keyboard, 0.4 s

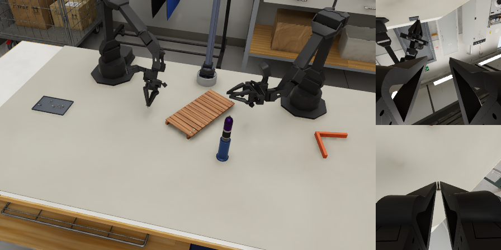R -128 787 952, -19 83 -53, 32 -45 -83, 6. L 191 691 908, -99 -1 -13, 13 -26 -96, 36. Camera 887, 3 69 73, 100 -4 0

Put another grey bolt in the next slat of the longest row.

R> d36 f2 s10 i1 q15 j5 x4
